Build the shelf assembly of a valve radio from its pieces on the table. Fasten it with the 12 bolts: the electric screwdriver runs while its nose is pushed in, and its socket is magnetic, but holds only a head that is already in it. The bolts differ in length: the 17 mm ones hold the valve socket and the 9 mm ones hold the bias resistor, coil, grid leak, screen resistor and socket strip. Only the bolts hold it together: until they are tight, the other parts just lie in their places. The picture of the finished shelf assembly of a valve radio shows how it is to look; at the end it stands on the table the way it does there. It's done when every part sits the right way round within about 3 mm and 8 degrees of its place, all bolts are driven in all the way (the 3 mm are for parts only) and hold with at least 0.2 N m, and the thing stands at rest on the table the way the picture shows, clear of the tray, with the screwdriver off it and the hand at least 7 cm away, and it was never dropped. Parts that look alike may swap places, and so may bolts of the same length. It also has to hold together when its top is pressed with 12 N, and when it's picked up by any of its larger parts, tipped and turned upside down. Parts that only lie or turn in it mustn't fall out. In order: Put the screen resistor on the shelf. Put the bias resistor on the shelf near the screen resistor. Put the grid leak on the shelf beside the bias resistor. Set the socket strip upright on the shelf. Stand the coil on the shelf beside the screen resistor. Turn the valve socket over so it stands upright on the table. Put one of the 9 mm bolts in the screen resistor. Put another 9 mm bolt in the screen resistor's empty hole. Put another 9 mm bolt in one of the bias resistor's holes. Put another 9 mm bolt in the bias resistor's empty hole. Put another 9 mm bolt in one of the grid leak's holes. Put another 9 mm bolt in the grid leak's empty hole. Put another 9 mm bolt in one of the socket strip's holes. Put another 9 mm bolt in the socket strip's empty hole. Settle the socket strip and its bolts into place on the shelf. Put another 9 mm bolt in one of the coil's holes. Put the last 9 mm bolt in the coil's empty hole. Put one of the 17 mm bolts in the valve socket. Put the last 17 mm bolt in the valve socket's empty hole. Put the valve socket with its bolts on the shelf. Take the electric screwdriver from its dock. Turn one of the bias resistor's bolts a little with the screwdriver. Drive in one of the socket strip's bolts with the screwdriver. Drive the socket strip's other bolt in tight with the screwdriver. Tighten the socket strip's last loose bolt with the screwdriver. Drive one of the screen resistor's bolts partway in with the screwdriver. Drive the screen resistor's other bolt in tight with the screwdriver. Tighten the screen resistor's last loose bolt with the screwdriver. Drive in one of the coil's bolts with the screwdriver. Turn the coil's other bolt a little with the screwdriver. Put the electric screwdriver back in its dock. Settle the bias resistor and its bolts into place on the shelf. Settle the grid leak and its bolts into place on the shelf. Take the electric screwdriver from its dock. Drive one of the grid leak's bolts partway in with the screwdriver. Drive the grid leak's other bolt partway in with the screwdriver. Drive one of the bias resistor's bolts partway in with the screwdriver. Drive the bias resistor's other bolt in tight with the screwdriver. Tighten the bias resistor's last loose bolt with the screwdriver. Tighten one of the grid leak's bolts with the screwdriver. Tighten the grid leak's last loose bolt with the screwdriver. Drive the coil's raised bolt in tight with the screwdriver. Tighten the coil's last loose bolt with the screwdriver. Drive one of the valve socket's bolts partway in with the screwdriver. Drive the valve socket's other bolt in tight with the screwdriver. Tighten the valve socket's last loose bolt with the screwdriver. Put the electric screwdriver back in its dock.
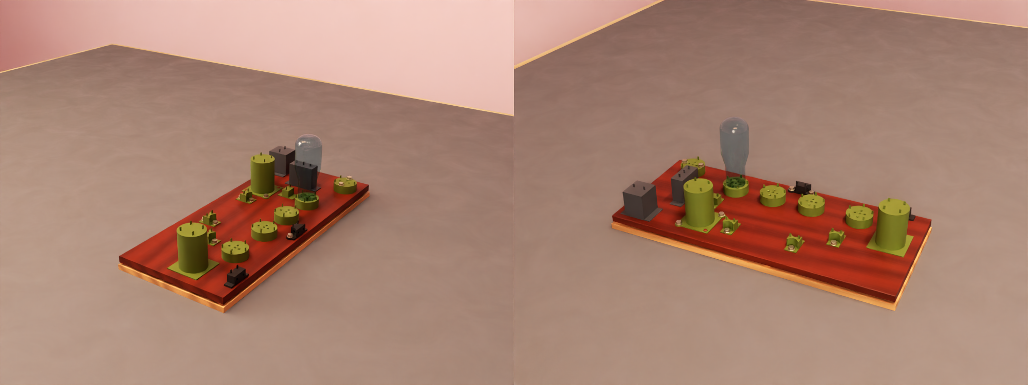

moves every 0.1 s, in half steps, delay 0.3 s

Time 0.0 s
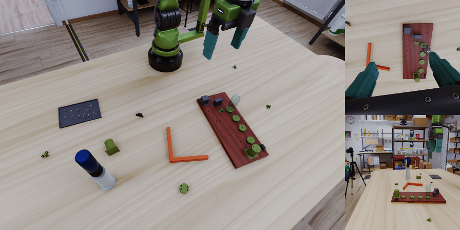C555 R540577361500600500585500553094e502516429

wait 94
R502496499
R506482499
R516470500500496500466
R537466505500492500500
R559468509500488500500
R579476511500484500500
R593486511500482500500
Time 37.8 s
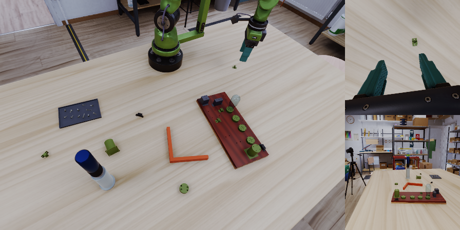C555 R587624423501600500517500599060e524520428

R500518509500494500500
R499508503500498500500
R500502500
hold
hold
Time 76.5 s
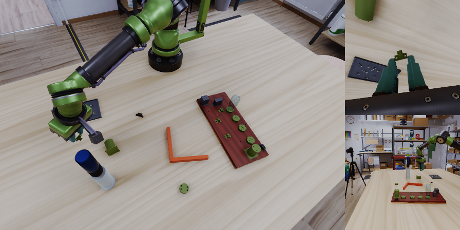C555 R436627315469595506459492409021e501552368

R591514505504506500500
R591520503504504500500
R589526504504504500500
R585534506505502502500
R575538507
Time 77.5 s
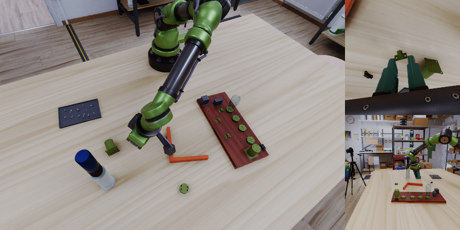C555 R481638318469594515453499412021e528553374

R505510502
hold
hold
hold
hold
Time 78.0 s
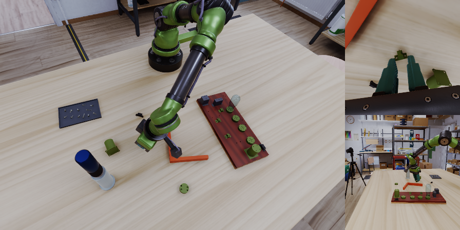C555 R485643319470594516453500412021e531555374

hold
hold
R500504500
R500506500
R500506500
R500504500500500500514
R500502500500500500506
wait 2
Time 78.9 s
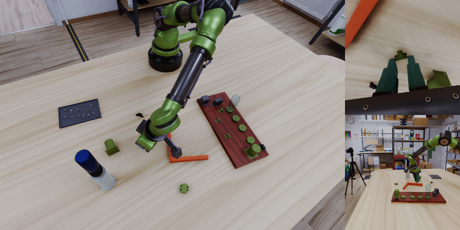C555 R485644319470594516453500412021e531556374

hold
hold
hold
hold
hold
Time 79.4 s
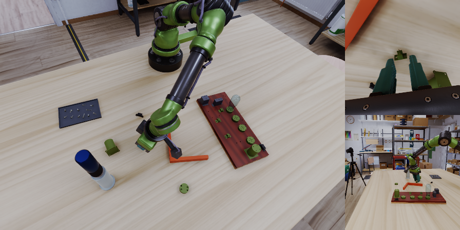C555 R485644319470594516453500412027e531556374

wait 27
R500496500
R500486500
R504476498
R511470494
R519478489502498499504
R526494486
R526508486
R518516490
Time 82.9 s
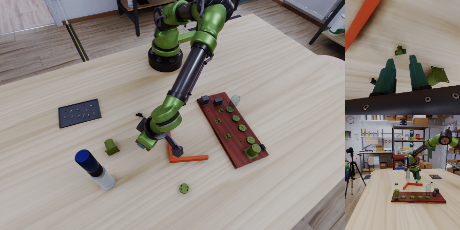C555 R486640318470594516453500412027e531554375

R509518495
R502514499
R500508500
R500504500
hold
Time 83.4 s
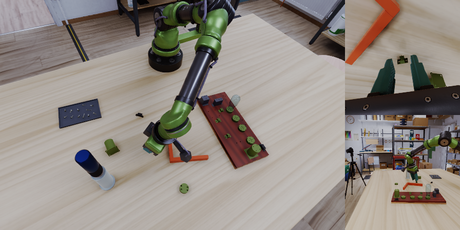C555 R491641316470594516454501411031e532557374

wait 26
R500502500500500500484
R500506500
R501512502498498501500
R501512502
R501512502
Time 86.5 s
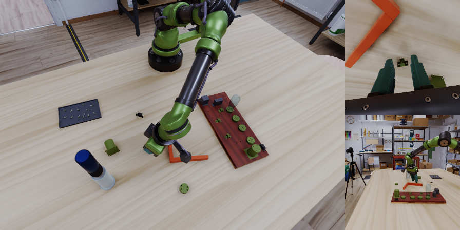C555 R491642316470594516454500411031e532557374

R501510502
R501508502500500500485
hold
hold
hold
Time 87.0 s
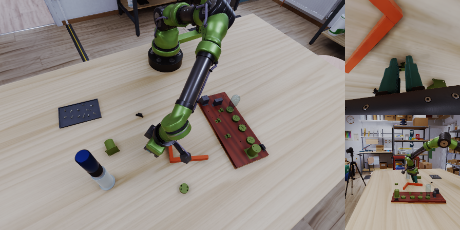C555 R491645316469594515454500411015e533558374

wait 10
R500500500
R503488501498500496500
R508474502496500493500
R522464506489504481500
R535462510485506467500
R548468513477508458500
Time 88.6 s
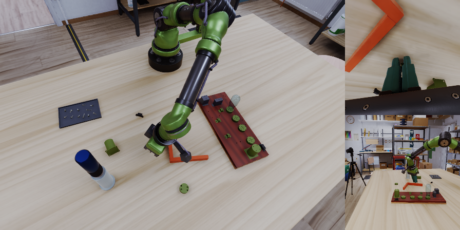C555 R492644316471595514454499411008e533558374

R555474518473510451500
R559482520469510448500
R561488519469510447500
R562490518467510447500
R560490518465512448500
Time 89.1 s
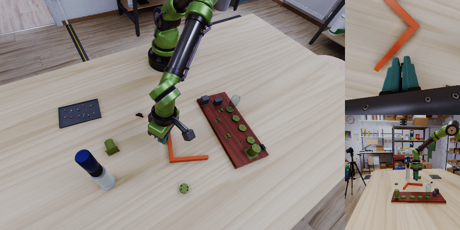C555 R504635320506600495448499415008e526541384

R558492518465512448500
R558496518466510450500
R558504518464510451500
R553510519461510453500
R542516514465510460500
